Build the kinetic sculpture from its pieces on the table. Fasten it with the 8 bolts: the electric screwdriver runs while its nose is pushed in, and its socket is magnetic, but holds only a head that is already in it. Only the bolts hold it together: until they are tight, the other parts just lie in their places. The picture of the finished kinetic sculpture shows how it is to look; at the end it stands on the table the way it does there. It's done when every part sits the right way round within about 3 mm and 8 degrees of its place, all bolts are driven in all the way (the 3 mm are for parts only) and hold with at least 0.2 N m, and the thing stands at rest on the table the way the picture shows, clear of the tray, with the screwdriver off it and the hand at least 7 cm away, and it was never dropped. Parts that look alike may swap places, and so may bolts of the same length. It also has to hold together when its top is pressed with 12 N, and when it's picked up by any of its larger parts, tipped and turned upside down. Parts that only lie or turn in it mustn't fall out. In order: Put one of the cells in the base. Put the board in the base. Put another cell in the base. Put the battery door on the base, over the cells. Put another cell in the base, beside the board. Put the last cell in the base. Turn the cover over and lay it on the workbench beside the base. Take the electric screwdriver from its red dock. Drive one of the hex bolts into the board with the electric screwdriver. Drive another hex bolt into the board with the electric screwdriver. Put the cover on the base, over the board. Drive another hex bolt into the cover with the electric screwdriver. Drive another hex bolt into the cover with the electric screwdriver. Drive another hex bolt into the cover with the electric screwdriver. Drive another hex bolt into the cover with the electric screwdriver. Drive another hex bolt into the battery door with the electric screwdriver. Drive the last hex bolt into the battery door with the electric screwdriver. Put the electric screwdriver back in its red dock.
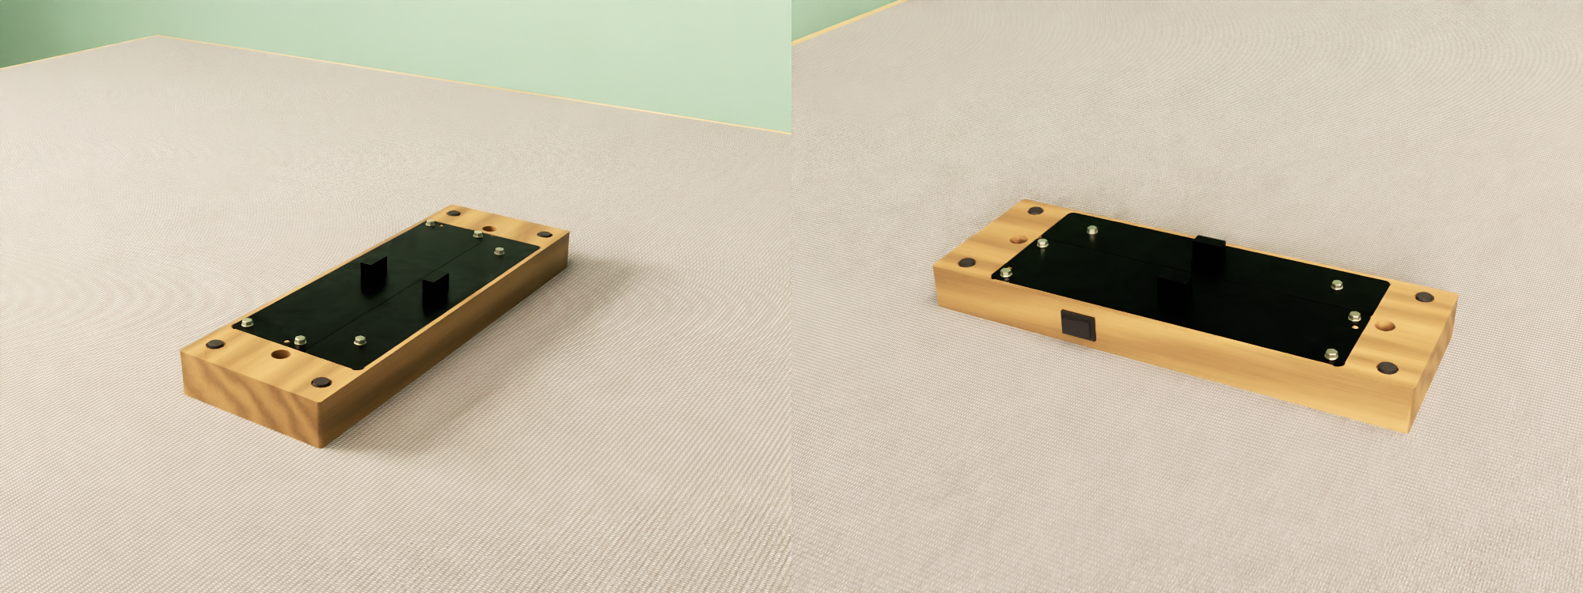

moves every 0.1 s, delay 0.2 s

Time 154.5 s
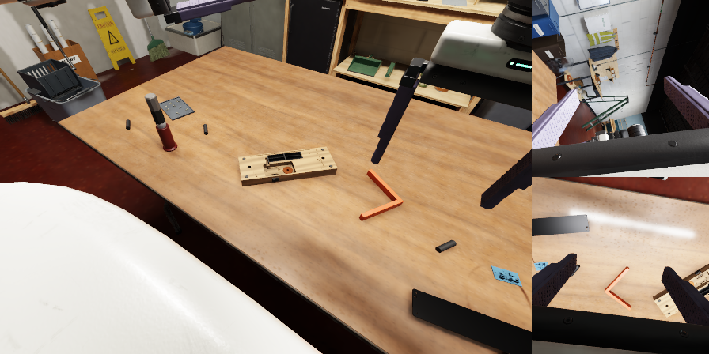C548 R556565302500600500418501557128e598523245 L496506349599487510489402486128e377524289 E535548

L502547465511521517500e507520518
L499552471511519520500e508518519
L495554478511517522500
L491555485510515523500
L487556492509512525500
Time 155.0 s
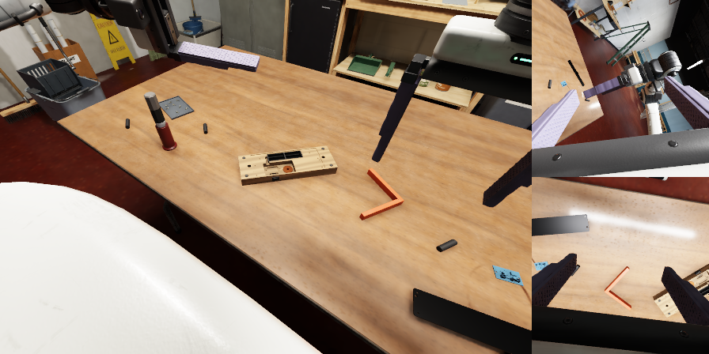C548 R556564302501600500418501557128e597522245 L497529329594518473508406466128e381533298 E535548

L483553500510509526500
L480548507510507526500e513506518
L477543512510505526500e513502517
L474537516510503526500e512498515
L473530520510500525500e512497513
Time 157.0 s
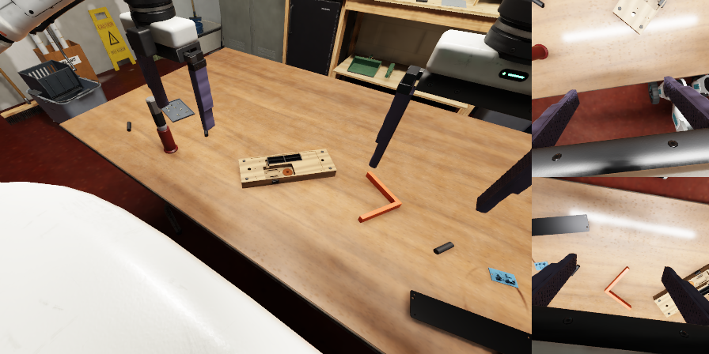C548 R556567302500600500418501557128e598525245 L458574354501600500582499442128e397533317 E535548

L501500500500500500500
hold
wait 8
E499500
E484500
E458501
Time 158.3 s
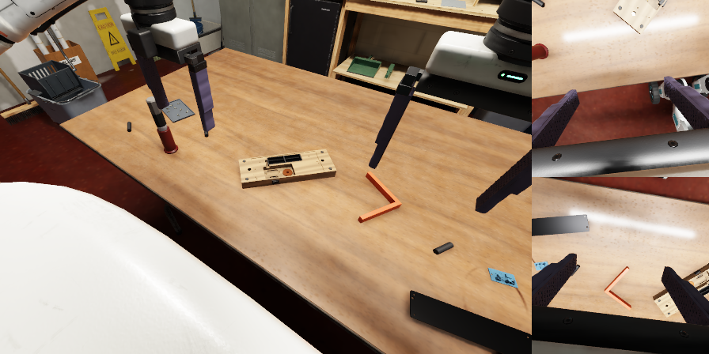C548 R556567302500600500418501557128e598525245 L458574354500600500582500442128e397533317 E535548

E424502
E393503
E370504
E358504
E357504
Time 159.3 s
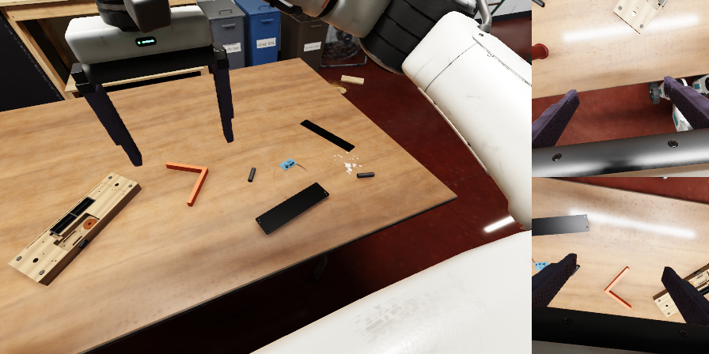C550 R461567313501600500411501455128e531524323 L369573251500600500590500544128e372532181 E473550

hold
hold
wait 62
R500500500500500500460
R506503503500503500460e508497503
R514506507500507500460e518494506
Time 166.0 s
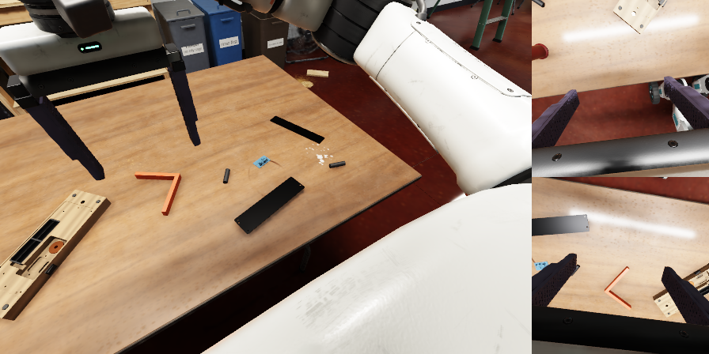C550 R456567310501600500414501450128e526524325 L368573244500600500587500550128e375532173 E470550

R523512516500512500500e532490508
R531519523500517500500e542488508
R538522525499521500460e547495508
R541522524499522500460
R541522522500521500464
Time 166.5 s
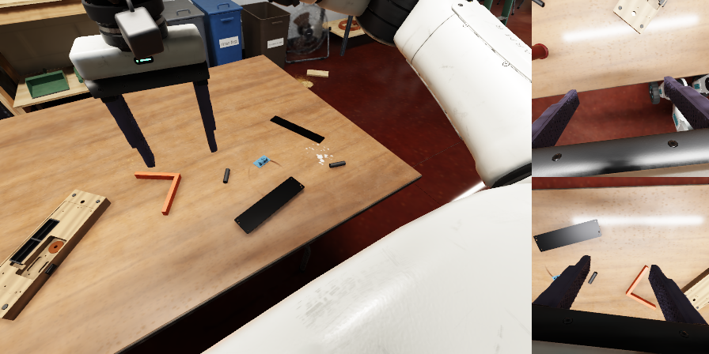C550 R470574319501600500404501473067e544520329 L368573244500600500587500550128e375532173 E470550

R541521522500521500500
R540522523500521499500
R540523525500521499500
R539523527500521500500
R539522530500522500500e536509493
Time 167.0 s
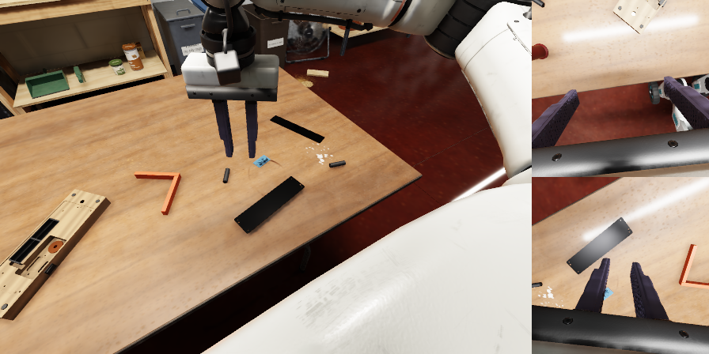C550 R492586332500600500401500513031e567527330 L368573244500600500587499550128e375532173 E470550

R539522529500522499500
R540521526500521499500
R541522524500521500500
R541522525500521500500
R541522525500521500500
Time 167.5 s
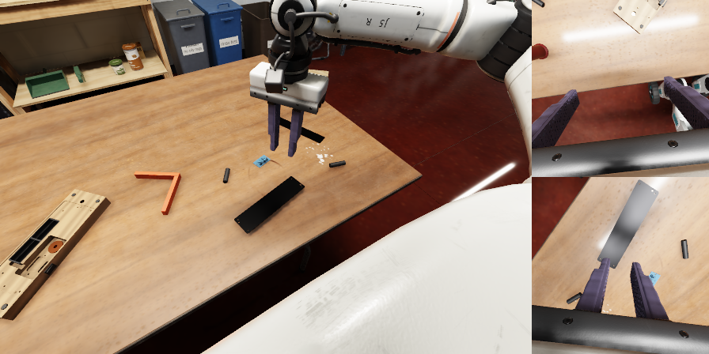C550 R514598347500600499415501552031e586533325 L368573244500600500587499550128e375532173 E470550

R541522525501521500500
R541522526501521499500
R540523527500522499500
R539521528500522500500
R539519527501521500500
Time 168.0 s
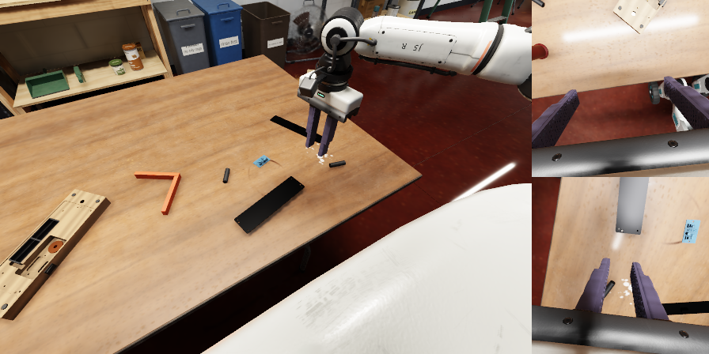C550 R537610361500600499442501582031e598538318 L368573244500600500587500550128e375532173 E470550

R536520523501519500500
R531523520500517500500
R521526514500512500500
R511527507501506499500
R504523502501502499500
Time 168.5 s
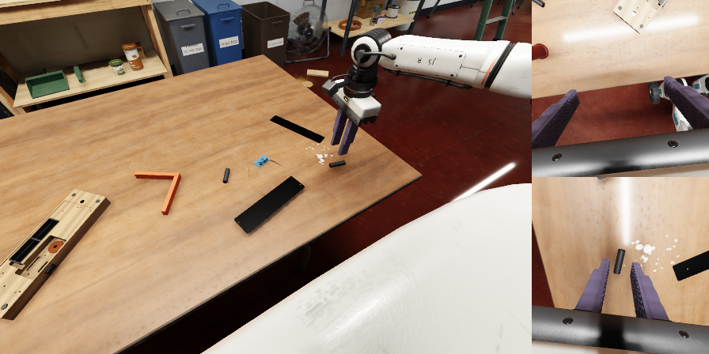C550 R554623372500600498472501596031e601541316 L368573244500600500587500550128e375532173 E470550

R500518500501501500500
R499510499
R499504500
R500500500
hold
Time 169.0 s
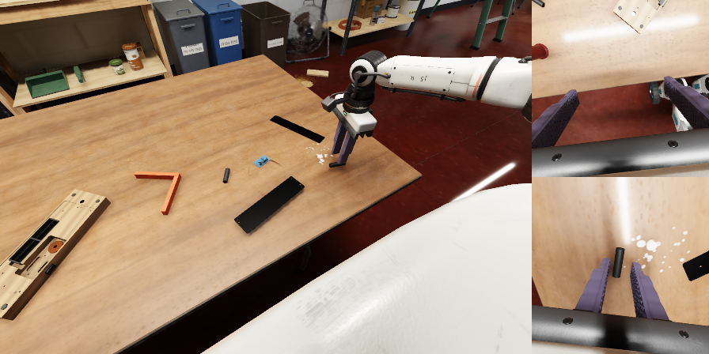C550 R555631373500600500474500597031e601544316 L368573244500600500587500550128e375532173 E470550

hold
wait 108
R500503500
R501511499
R502517498
R502515498
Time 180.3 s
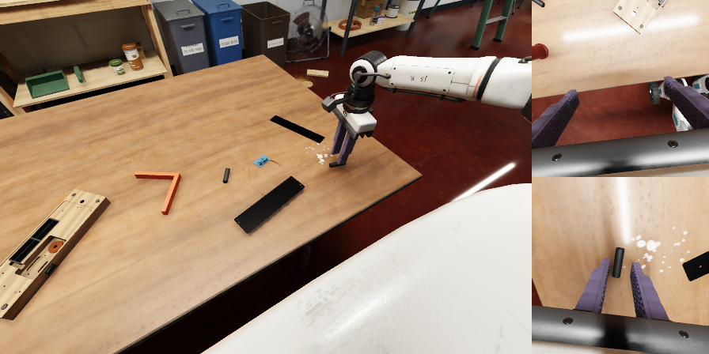C550 R555632373500600500474500597031e601544316 L368573244500600500587500550128e375532173 E470550

R502510499e498499501
R501505500
hold
hold
R499499500500500500468
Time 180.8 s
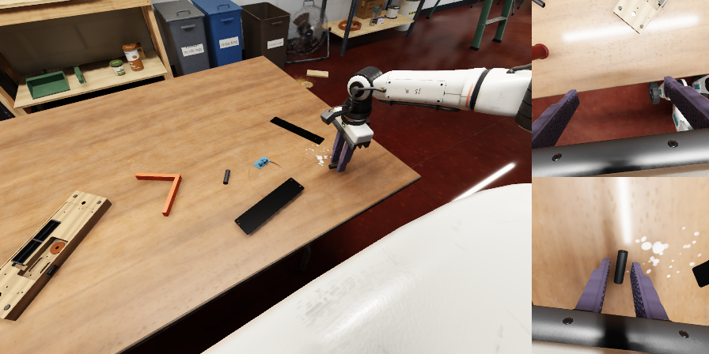C550 R556639372500600499474501597031e600546316 L368575244500600500587500550128e375532173 E470550

hold
hold
L500500500
hold
hold
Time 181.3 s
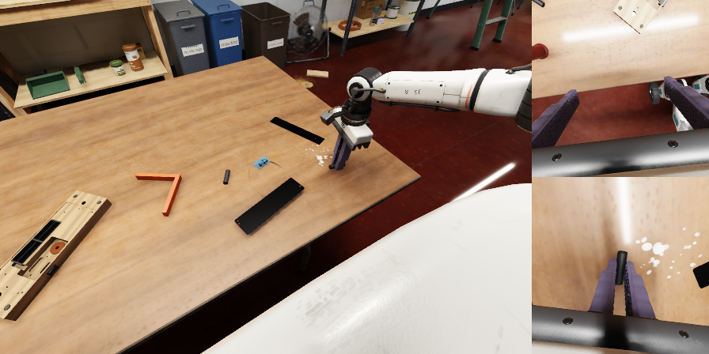C550 R556639372500600499474501597013e600546316 L368574244500600500587500550128e375532173 E470550

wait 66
R500499500 L501501500
R500493500 L504507503
R500485500 L509515506
R499473499 L517526512
R497464496 L523535517
R486468484 L527540520
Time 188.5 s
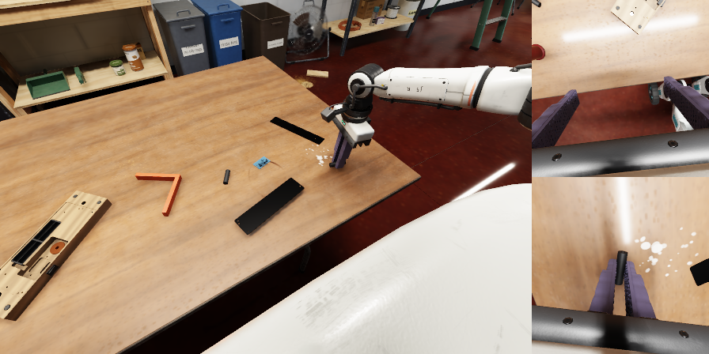C550 R556634372500600500474500597013e602544315 L371579245500600500587500550128e375533174 E470550

R476479472 L528541521
R469489466 L528541522
R466494464 L529540521
R464499464 L529539520
R464502465 L529537519e498506526
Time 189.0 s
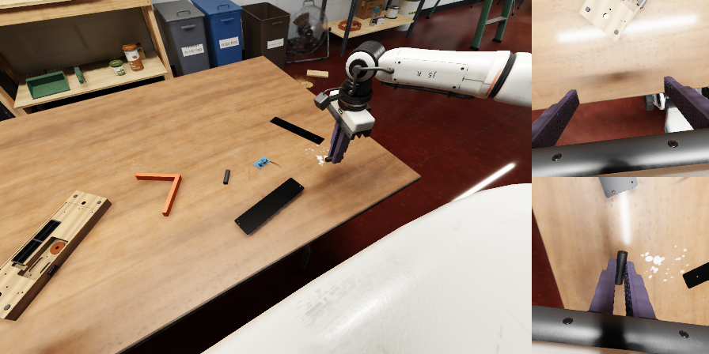C550 R545622360500600500474500597013e603542314 L386601257500600500587500550128e373537184 E470550

R465502465 L526534517
R467500465 L521530514
R469502468 L514522510
R472503473 L509512507
R480503481 L504506503
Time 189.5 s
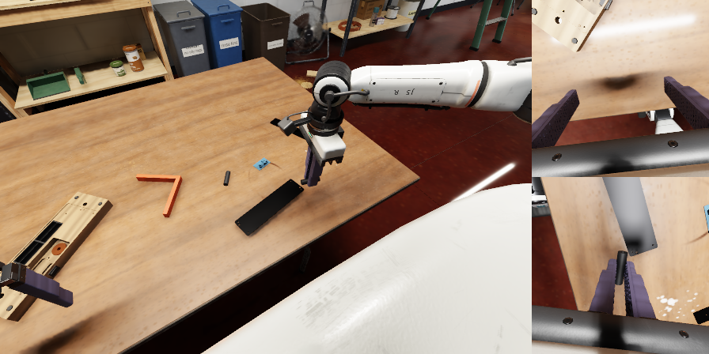C550 R526623341500600500474500597013e596544319 L399621265500600500587500550128e372543197 E470550

R489501489
R496500495
hold
R500500500
hold
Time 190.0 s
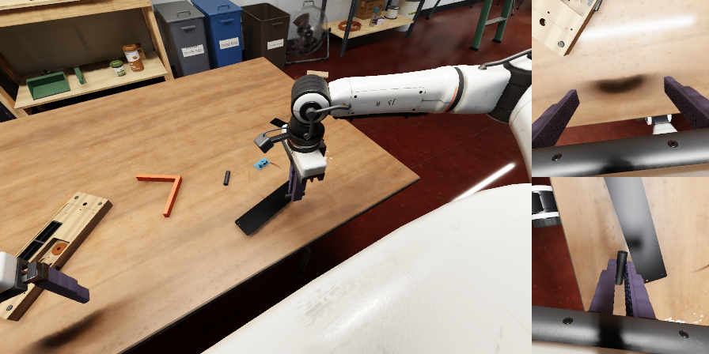C550 R518624334500600500474500597013e592546322 L401623267500600500587499550128e373543198 E470550

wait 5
R499500500 L500500499 B500500505
R494500500500499500500 L498500495500498500500 B500500516
R487500501500497500500 L494500488500497500500 B500500528
R481500500500495500500 L492500483500496500500 B500500540
R479500500500495500500 L492500481500495500500 B500500550
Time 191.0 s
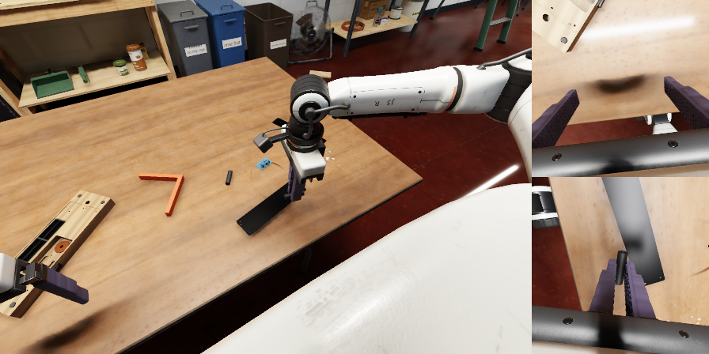C550 R516624334500600499473501596013e587546324 L400623265500600500586500551128e372543193 E470550

R479500500500495500500 L492500481500495500500 B500500559
R481499500501496500500 L493500482500496500500 B500500566
R484499500501496500500 L494500485500496500500 B500500571
R487500500 L496500488500497500500 B500500575
R490500500500498501500 L497500491500498500500 B500500577
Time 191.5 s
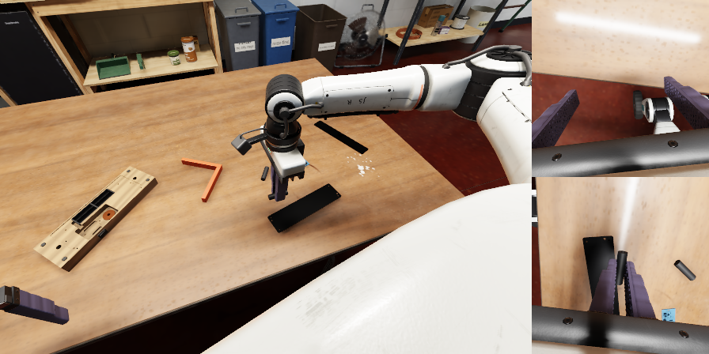C550 R506624334501600499465501594013e576547329 L396623255500600501581500558128e374542180 E470550

R494500500 L498500494500498500500 B500500577
R498500500500499500500 B500500574
R502500500500500500500 L501500502500501500500 B500500570
R506500500500501500500 L502500506 B500500564
R509500500500502500500 L503500509499502500500 B500500556
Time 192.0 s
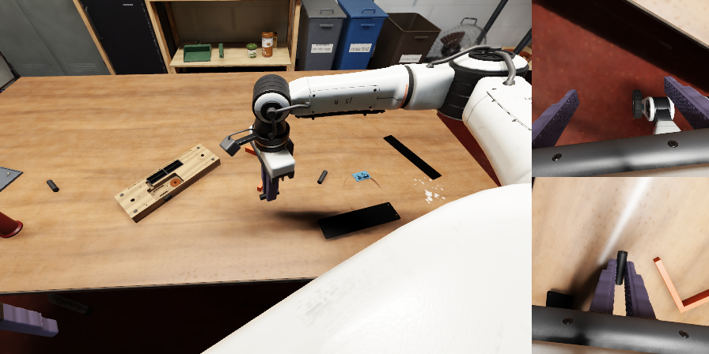C550 R503624334500600499462501592013e574548329 L395623252500600501579499561128e374542177 E470550

R512500500500503500500 L504500511499503500500 B500500546
R516500501500504500500 L506500515500504500500 B500500536
R519500500500504500500 L507500517500504500500 B500500525
R521500500500505500500 L508500518500505500500 B500500513
R521500499500505500500 L508500519500505500500 B505500503
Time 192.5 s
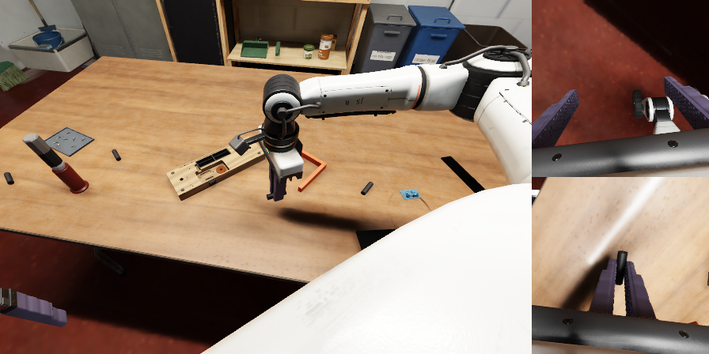C550 R509624334500600500467501594013e583547326 L397623258501600501583499556128e373543188 E470550

R519500499500505500500 L508499518500504500500 B515500499
R513501500499503500500 L505500513500503500500 B523500499
R506501501 L502501508500502500500 B521500500
R502500500 B510500498
R506499499501502500500 L503499503501501500500 B501500486
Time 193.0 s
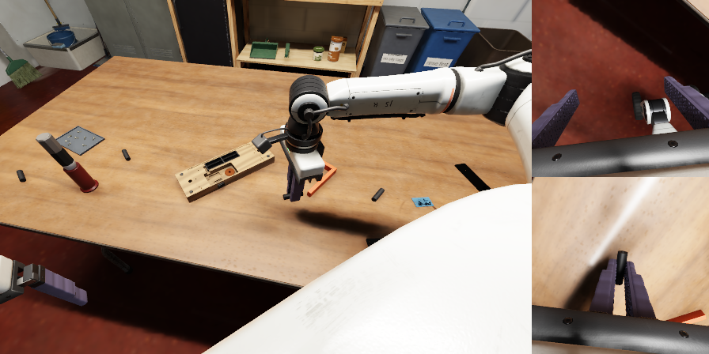C550 R518624333500600499474501597013e591546322 L401623266501600500587499550128e372544198 E470550

R514499497501504500500 L507499510501503500500 B498500469
R524500498500506500500 L512500521500506500500e502498525 B498500453
R526501498499506500500 L513500524499506500500 B499500446
R520500497500504500500 L510499517500504501500 B500500447
R506500498 L503500505 B501500458
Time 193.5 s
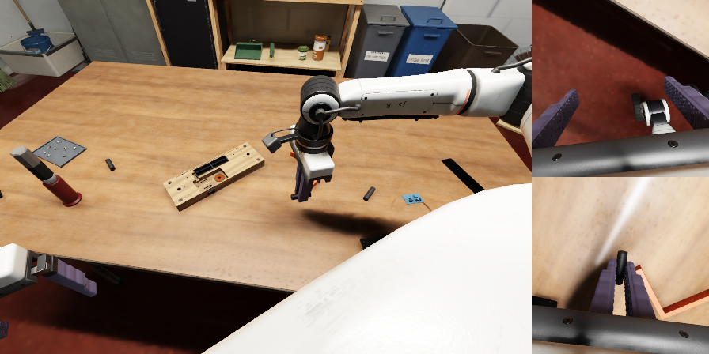C550 R526624333500600499480501598013e602545315 L405623273501600500590499544128e374544209 E470550

R491500501500498500500 L495500492501498500500 B501500476
R478500503499495499500e480500514 L489501481500495499500 B505500493
R474499503500494499500 L487500477500494500500 B517500501
R478500503500495500500 L489501482500495500500 B532500502
R487502503500497500500 L494502491 B543500501
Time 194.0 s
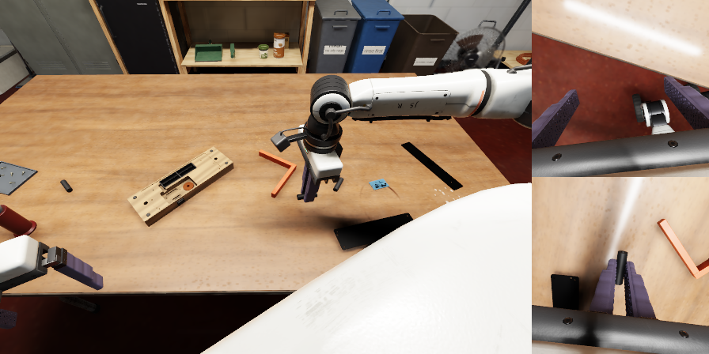C550 R523624333500600499478501598013e593546322 L403623271500600500588499547128e372544203 E470550

B546500500
B539500500
R500499500500500501500 B523500500
hold
hold
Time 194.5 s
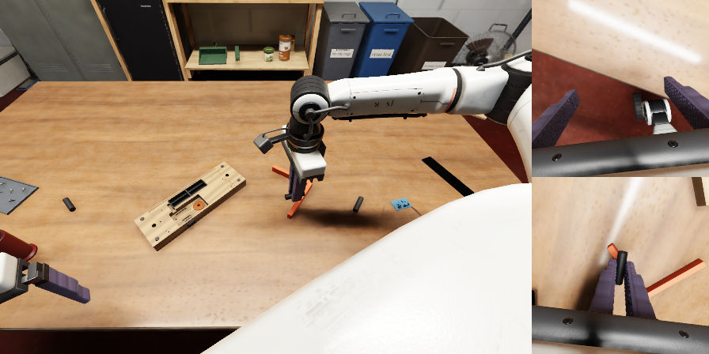C550 R519625333501600499474501597013e592546322 L401624266501600500587499549128e373543198 E470550

L500499499
R500501500
hold
hold
hold
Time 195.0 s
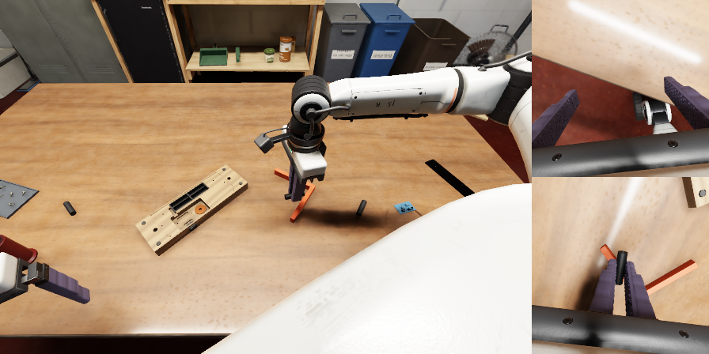C550 R518625333500600499474501597013e592546321 L401624267501600500587499549128e373543198 E470550

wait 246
R498500500
R492499501500498500500
R483497503500496501500
R470496507499493502500
R460496509499490502500
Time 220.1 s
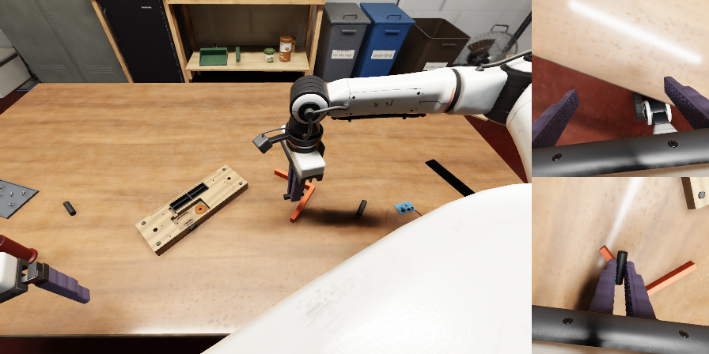C550 R516624334500600499472501596013e589547323 L401623267500600500587499549128e372543198 E470550

R455497508500489503500
R453498508500489503500
R452498509499489503500
R451499510499490503500
R450500510499490504500
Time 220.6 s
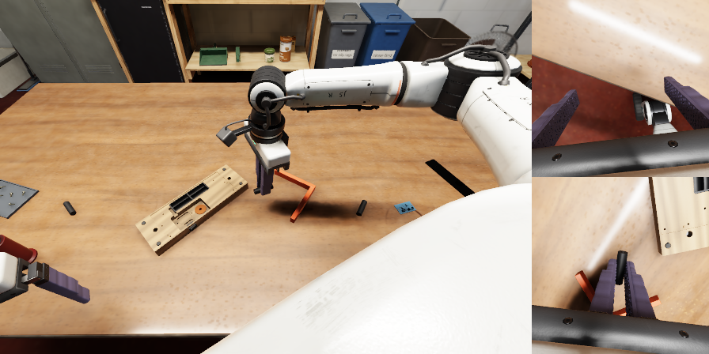C550 R493623338496600497455501589013e567549330 L401623267500600500587500549128e372543198 E470550

R450500509499490503500
R451501510500490503500
R453502510500490503500
R456504510499490503500
R462507509499491503500
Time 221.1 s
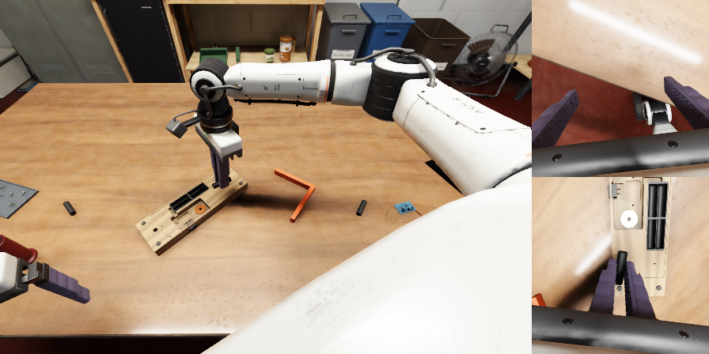C550 R467623344493599492439501579013e542550330 L401623267500600500587500549128e373543198 E470550

R471513507500494502500
R482516505501496501500
R492516503501498501500
R498511501
R501505500
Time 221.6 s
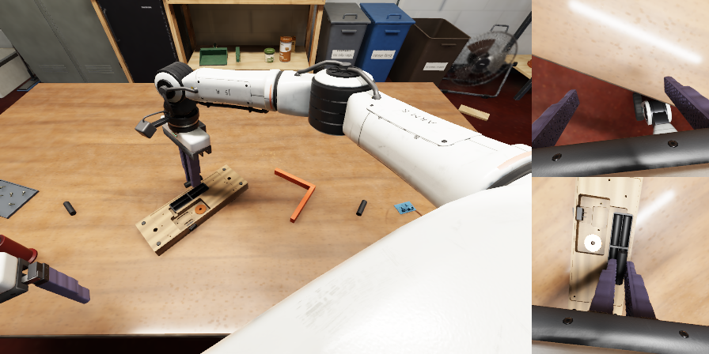C550 R451629347491599490429501570013e526553324 L401624267500600500587499549128e373543198 E470550

hold
hold
hold
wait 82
R500503500
R501507499
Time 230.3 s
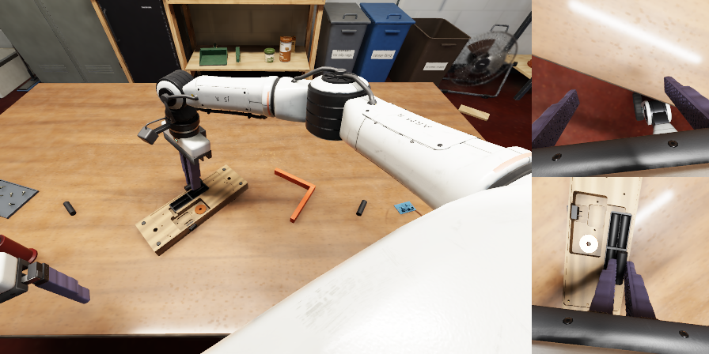C550 R451631347490599490429500570013e526554325 L401623267500600500587499549128e373543198 E470550

R501509498
R502507499
R502504500
R502502502
R502501502
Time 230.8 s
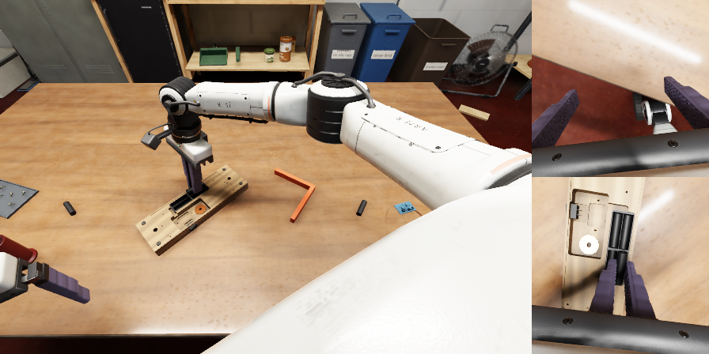C550 R451634347490599490429500570013e527556324 L401623267501600500587499549128e373543198 E470550

hold
hold
hold
R500500500502500498500
R501501500504500496500
R501501500505500494500
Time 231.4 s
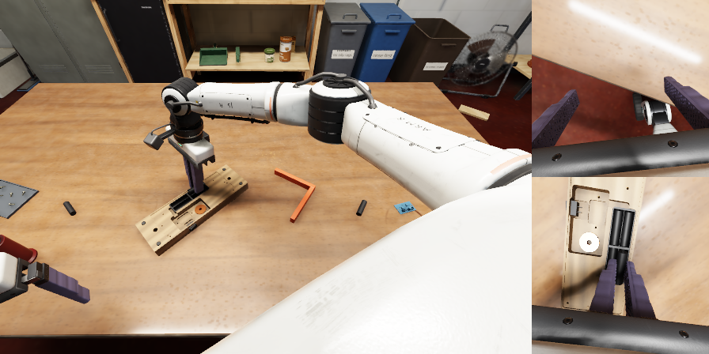C550 R452635347491599490429500570013e527556324 L401623267500600500587499549128e373543198 E470550

R500501500506500494515
R500501501504500496506
hold
hold
hold
